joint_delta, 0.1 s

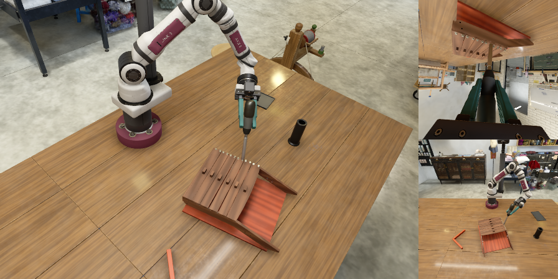R joints -56 40 107 -95 97 119, 367 152 195, 60 -72 -35, 77 64 0, 29. Camera 682 -484 829, -41 56 -72, 75 65 8

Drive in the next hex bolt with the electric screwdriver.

R508479503506492484471
